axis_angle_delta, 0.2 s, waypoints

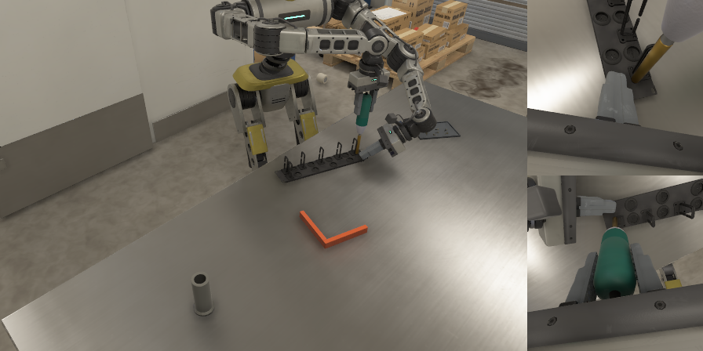R 463 66 934, 0 -1 -100, 1 -100 1, 36. L 495 72 781, -29 -75 -60, -93 37 -2, 0. Base. Camera 1400 -678 1590, -72 32 -62, 40 92 0

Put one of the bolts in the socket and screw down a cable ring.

right position: 0.1 0.0 -0.1; rotation: -0.03 1.00 -0.07 0.2; gripper: 2.6
left position: -0.2 0.2 -1.3; rotation: 0.98 0.19 0.02 1.4
base: 0.0 0.0 0.0
